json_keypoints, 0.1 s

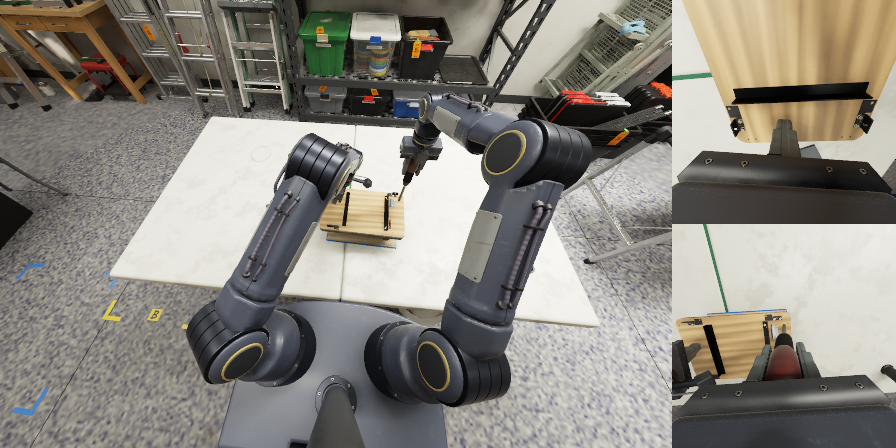R 606 -190 255, 3 1 -100, -1 -100 -1, 34. L 568 62 113, 4 20 -98, -98 18 0, 0. Base. Camera 42 6 799, 52 5 -85, 10 -100 0
{"right": {"points": [602.1, -190.9, 374.6, 606.0, -163.0, 254.9, 605.6, -217.1, 254.4]}, "left": {"points": [563.3, 38.3, 230.1, 558.4, 64.1, 112.6, 578.1, 60.5, 112.7]}, "base": [0.0, 0.0, 0.000]}

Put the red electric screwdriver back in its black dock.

{"right": {"points": [602.1, -191.2, 373.2, 606.0, -180.4, 253.3, 605.9, -200.7, 253.2]}, "left": {"points": [563.6, 38.0, 230.1, 558.6, 64.0, 112.6, 578.3, 60.4, 112.7]}}
